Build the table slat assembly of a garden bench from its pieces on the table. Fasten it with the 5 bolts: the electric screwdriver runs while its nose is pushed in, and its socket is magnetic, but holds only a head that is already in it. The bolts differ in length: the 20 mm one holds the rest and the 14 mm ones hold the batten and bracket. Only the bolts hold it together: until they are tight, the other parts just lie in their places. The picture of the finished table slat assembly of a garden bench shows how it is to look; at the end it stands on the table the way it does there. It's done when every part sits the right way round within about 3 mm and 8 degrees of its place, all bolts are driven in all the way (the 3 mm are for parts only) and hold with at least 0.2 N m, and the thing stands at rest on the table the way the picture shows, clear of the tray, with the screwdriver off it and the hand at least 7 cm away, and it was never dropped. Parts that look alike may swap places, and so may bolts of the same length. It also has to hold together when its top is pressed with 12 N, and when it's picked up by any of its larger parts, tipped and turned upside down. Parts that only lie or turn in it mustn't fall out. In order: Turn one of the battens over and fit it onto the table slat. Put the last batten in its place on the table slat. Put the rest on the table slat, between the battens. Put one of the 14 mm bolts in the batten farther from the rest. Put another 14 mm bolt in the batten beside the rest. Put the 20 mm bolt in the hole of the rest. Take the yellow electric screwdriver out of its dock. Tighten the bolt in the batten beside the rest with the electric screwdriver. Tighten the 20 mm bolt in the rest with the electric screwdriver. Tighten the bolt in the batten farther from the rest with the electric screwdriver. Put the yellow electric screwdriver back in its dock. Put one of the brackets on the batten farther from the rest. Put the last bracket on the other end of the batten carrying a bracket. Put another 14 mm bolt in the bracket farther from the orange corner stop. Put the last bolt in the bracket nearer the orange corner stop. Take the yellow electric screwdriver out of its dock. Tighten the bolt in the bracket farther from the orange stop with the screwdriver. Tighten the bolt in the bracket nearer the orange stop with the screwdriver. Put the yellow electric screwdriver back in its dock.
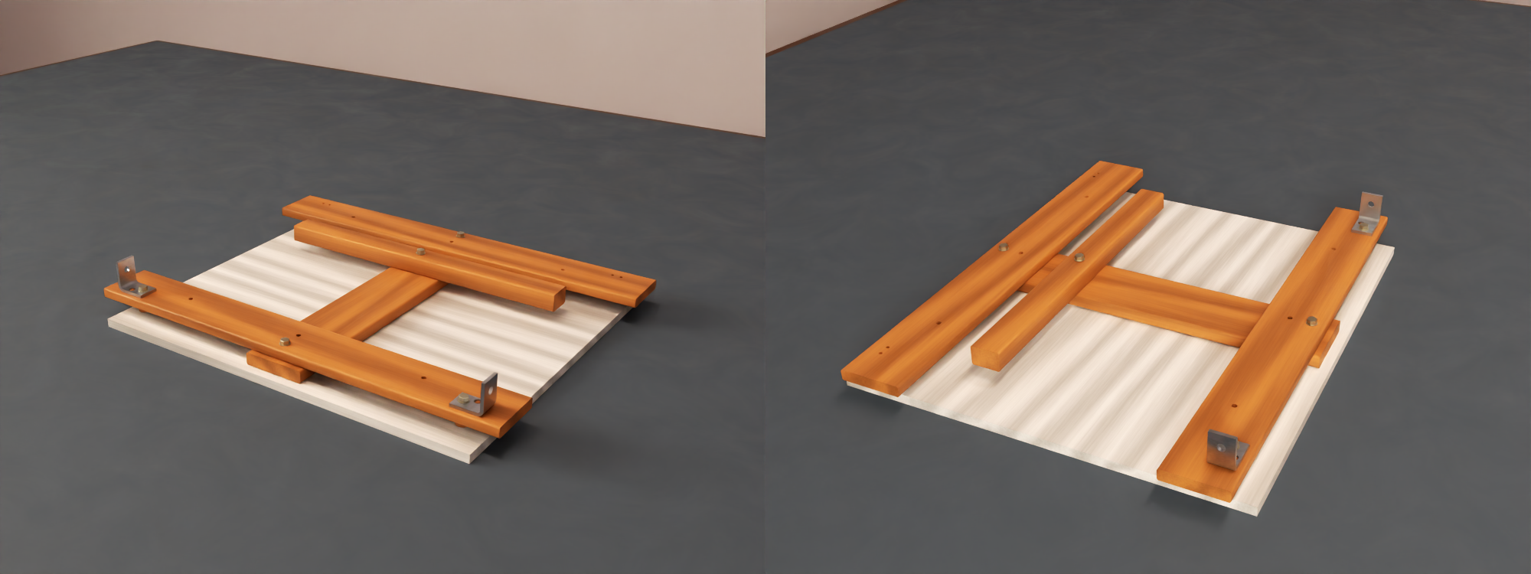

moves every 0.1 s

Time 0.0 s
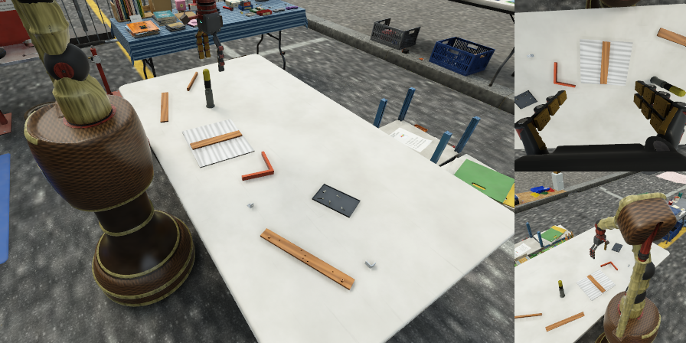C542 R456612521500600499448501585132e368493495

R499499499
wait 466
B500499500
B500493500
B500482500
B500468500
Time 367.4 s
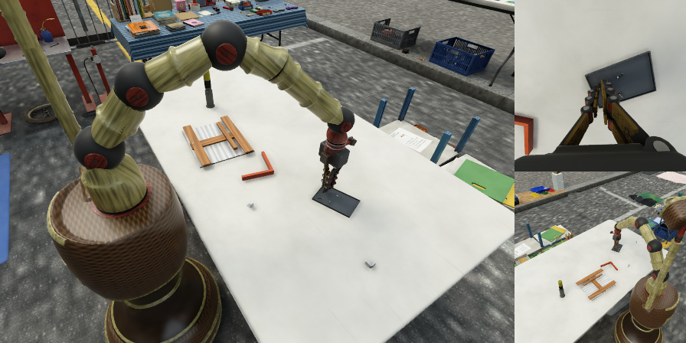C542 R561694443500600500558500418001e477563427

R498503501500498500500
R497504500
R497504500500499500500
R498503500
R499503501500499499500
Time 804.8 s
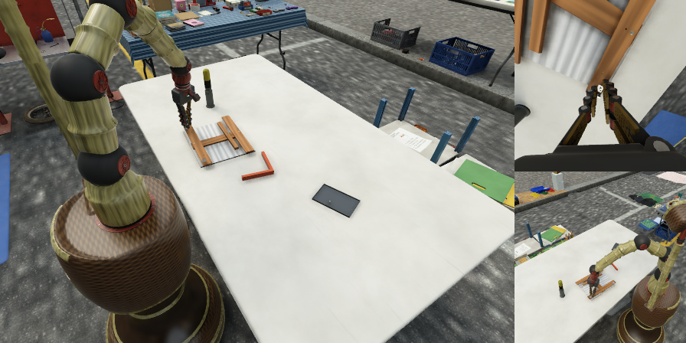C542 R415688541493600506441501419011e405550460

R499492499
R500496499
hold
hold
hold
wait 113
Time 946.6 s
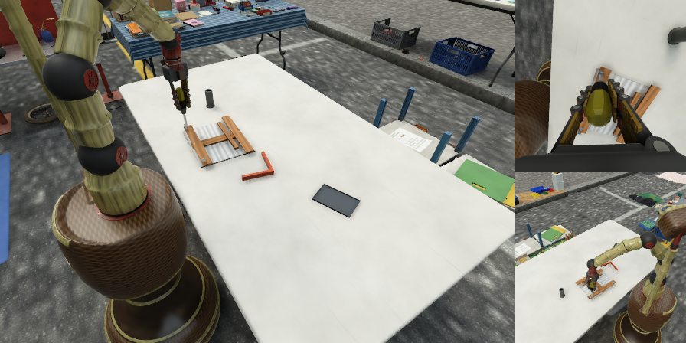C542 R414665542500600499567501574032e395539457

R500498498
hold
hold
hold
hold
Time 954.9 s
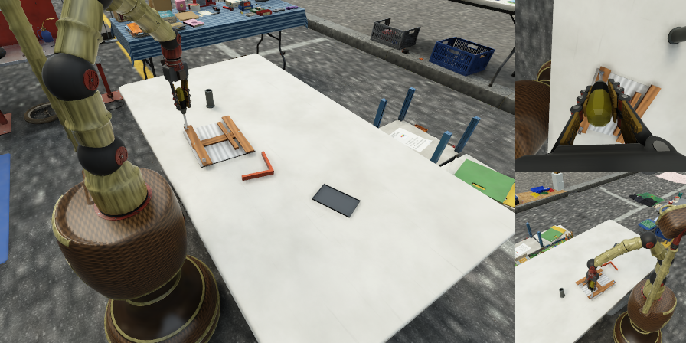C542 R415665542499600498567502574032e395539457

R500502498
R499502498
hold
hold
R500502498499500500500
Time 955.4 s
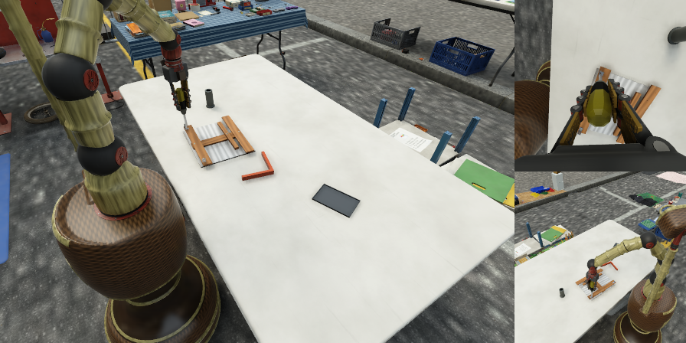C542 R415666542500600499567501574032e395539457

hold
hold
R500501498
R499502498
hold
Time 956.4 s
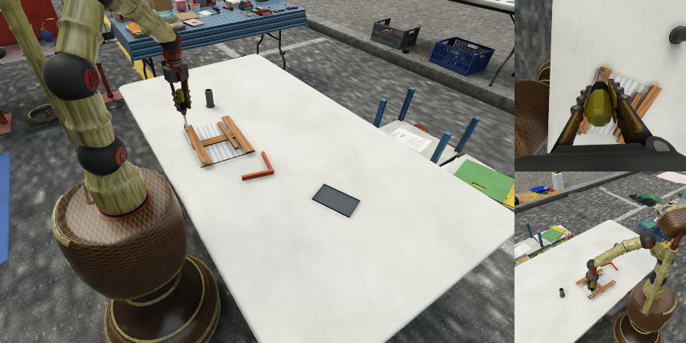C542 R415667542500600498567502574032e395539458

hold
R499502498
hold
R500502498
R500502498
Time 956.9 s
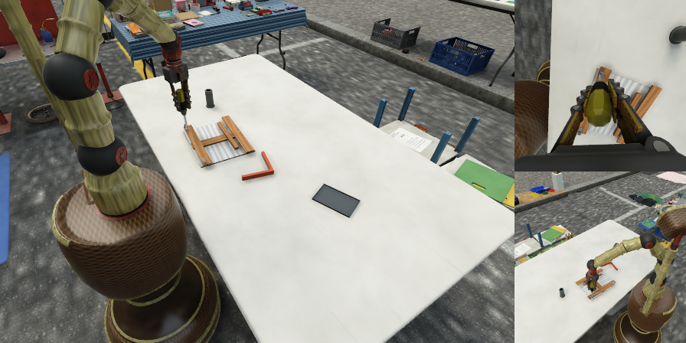C542 R415667542500600498567502574032e395539458

hold
hold
hold
hold
hold
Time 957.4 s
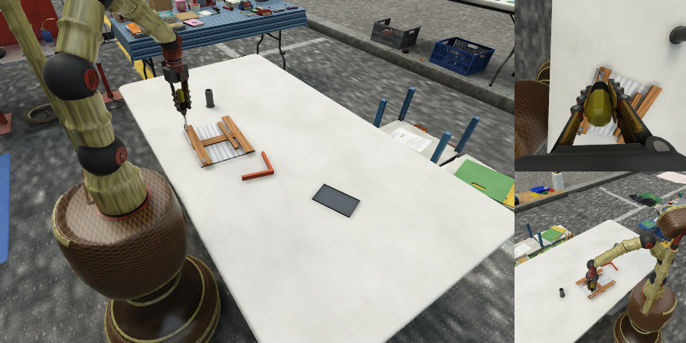C542 R415667542500600498567502574032e396540458

hold
hold
hold
hold
R500502498
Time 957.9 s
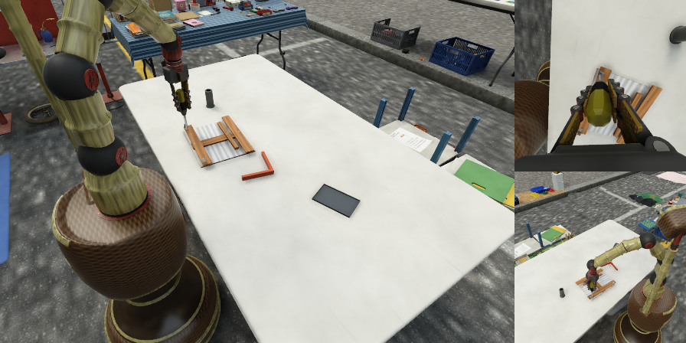C542 R415667542500600498567502574032e396540458

hold
R499502498
R499502498
hold
R500502498
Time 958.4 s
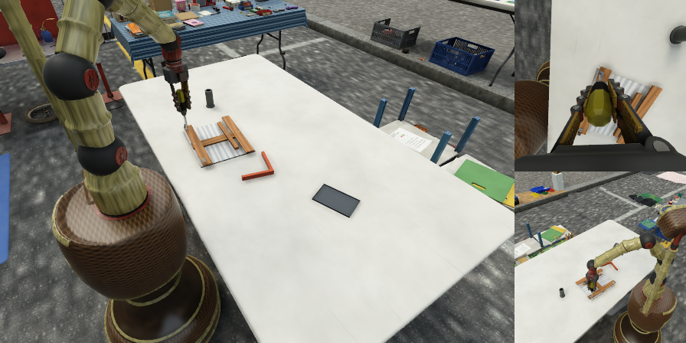C542 R415667542500600498567502574032e395540458

hold
hold
hold
R499502498
hold
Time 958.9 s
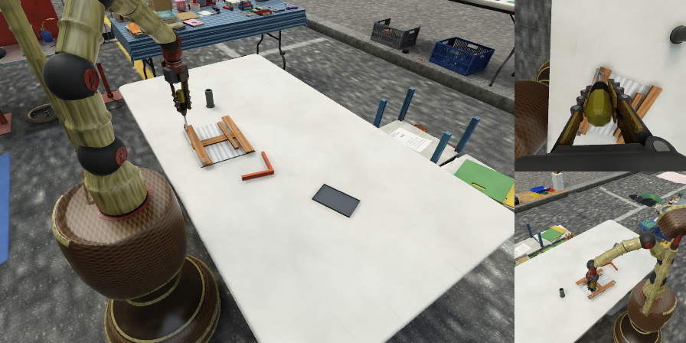C542 R415667542500600498567502574032e396540458

hold
R500502498
hold
hold
hold
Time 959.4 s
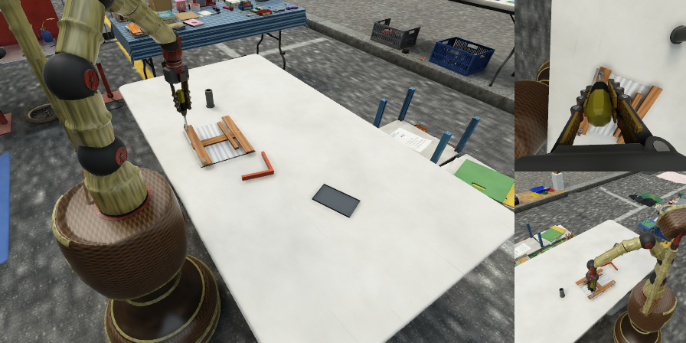C542 R415668542500600498567502574032e396540459

R499502498
hold
hold
R500502498
hold
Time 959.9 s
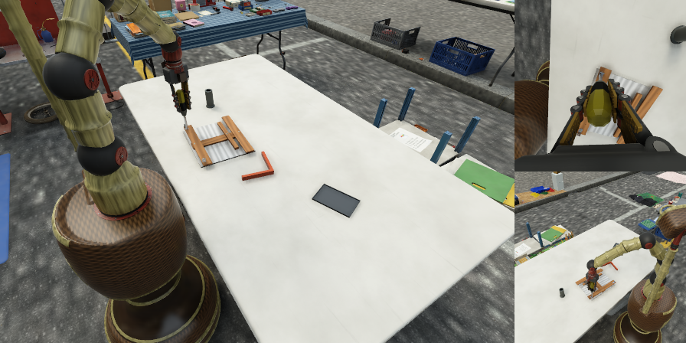C542 R415668542500600498567502574032e396540459

hold
hold
R499502498
hold
hold
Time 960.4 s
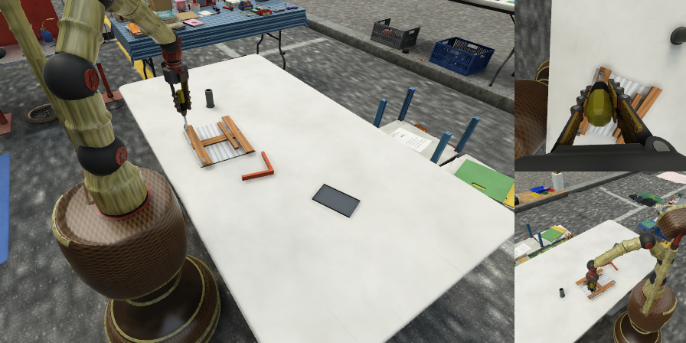C542 R415668542500600498567502575032e396540459

R500502498500501500500
hold
hold
hold
hold
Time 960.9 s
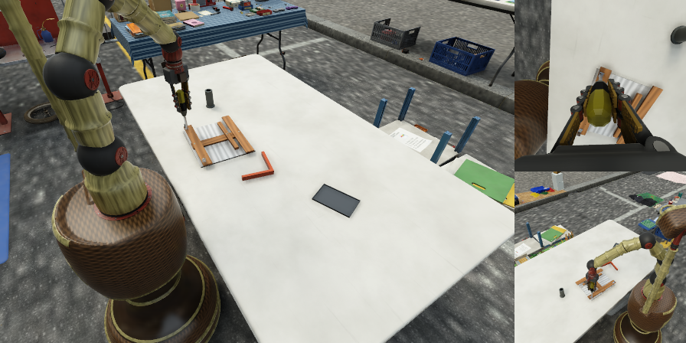C542 R415668542500600498567502574032e396540459

hold
hold
hold
hold
hold
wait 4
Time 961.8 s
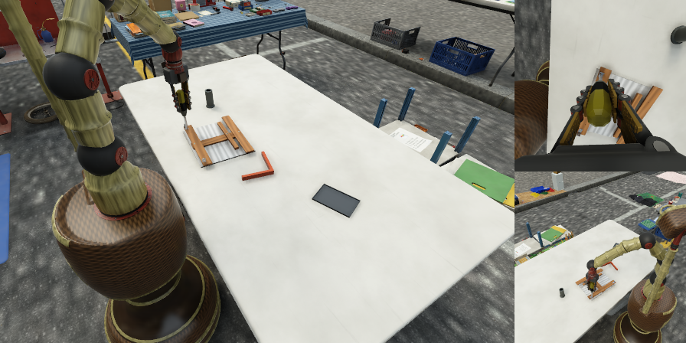C542 R415668542500600498567502574032e396540459

hold
hold
hold
hold
R499501498
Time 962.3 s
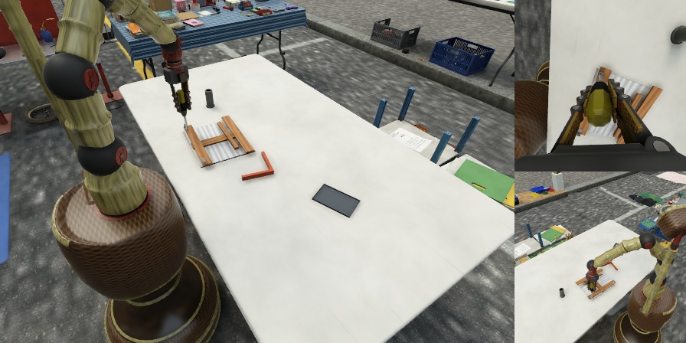C542 R415668542500600498567502574032e396540459

R500499497501500500500
R501497495503500501500
R502497491507500502500
R504499487510499503500
R505500485512499504500
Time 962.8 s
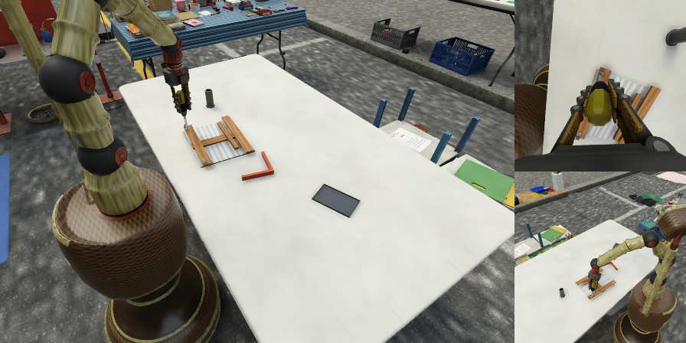C542 R415667539496600508567497574032e396537451

R505501485511500504500
R505502485511500504500
R506502485510500504500
R506502485510500505500
R505503485510501505500
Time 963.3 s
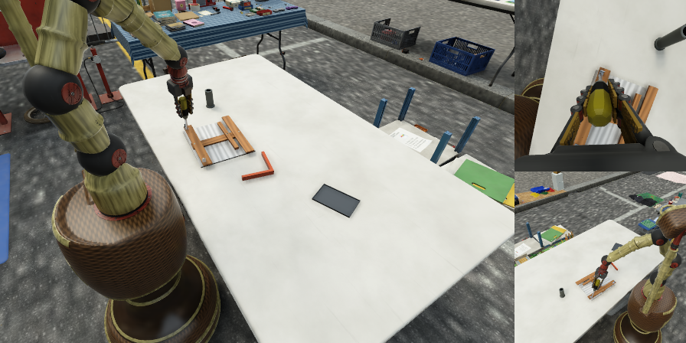C542 R418669532488595530567486573032e396536438

R504501487508501503500e501500490
R502497492504500502500
R501493497
R500491499
R499491499
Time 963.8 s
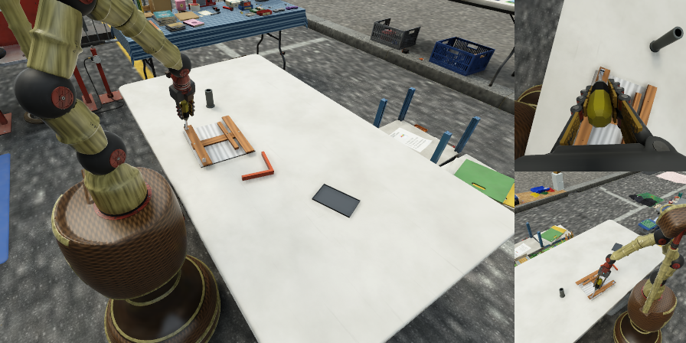C542 R420668529484592537568483571032e395535433

hold
hold
hold
hold
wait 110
R501497497
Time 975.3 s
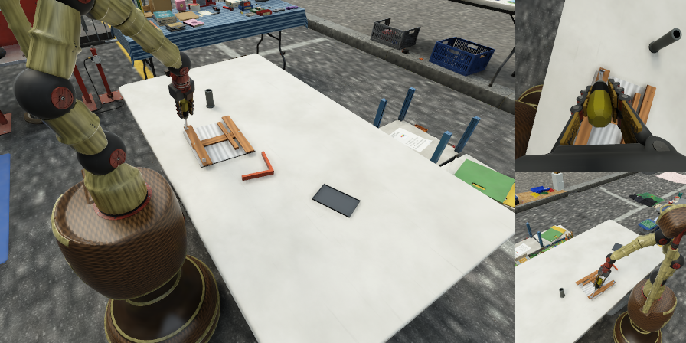C542 R420667529484592537568483571032e395535433

R503495493499500499500
R507493485497500498500
R512490475494499497500
R516488466492499497500
R520486461490499496500
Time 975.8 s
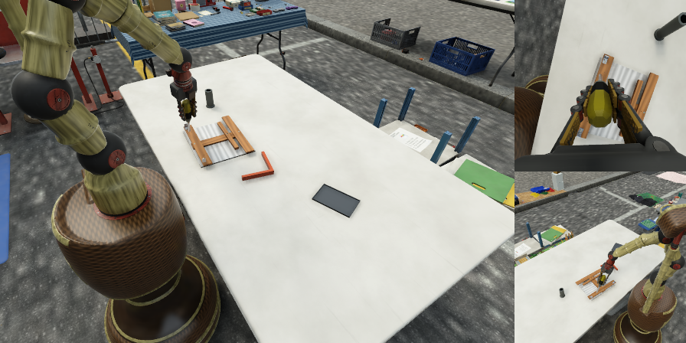C542 R425664518488595529567486573032e393533428

R521486458489499495500
R522486457489499495500
R521487457489499496500
R521487457489499496500
R520488458488499495500
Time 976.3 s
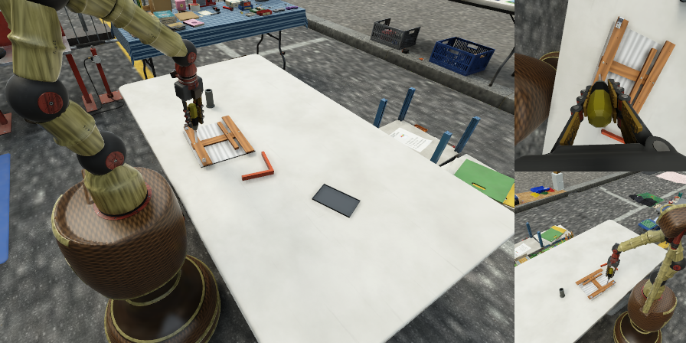C542 R437658496495599511565495576032e390530420

R519490460489500495500
R517494465490500496500
R512500474493500497500
R508504483495499498500
R503505492
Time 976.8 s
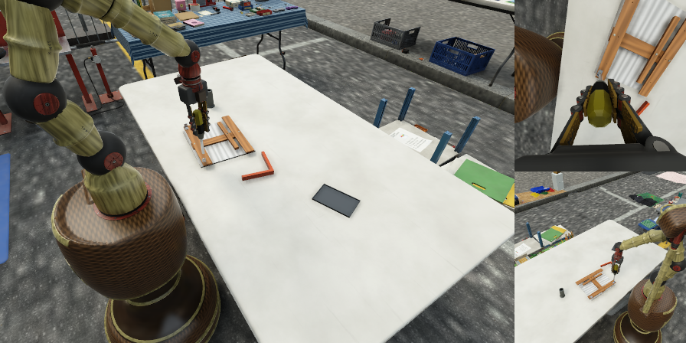C542 R444658483500600498564501577032e388529418

R501503497
hold
hold
hold
R499497499
hold
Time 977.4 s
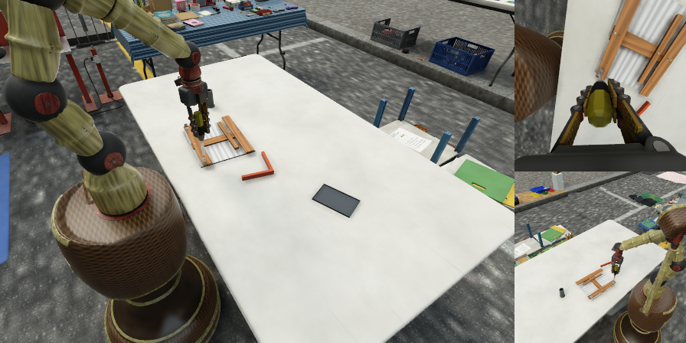C542 R444659483500600498564501577032e389529419

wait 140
R500498499
R499499499
R498501500
R498502500
R498502500500500499500
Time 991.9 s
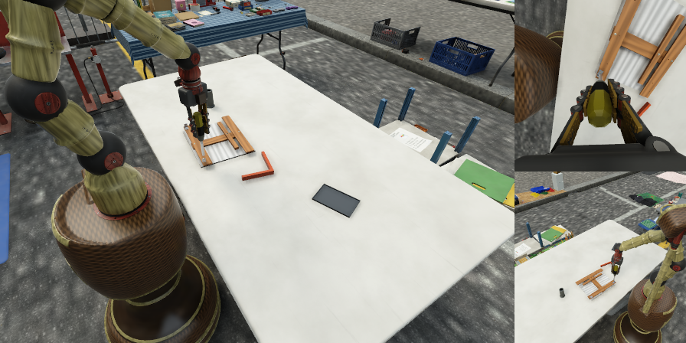C542 R443660484500600498564501577032e389529419

R497501501
R497501501
R498502501
R498502500
R498502500
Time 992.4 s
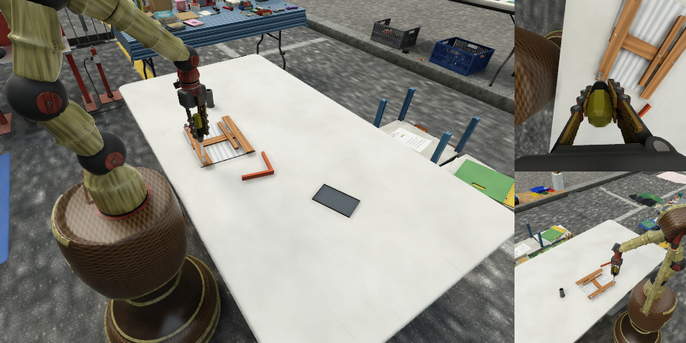C542 R442662485501600498564501577032e390530420

R499502499500500499500
R499502499
R499502499
hold
R500499498
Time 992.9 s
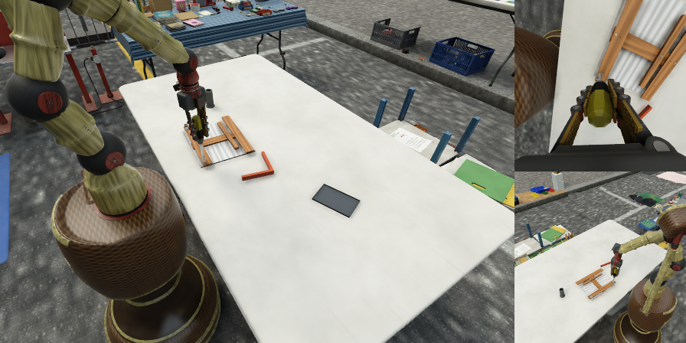C542 R442665485502600498564500577032e391530421

hold
hold
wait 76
R500498499
hold
R500499499
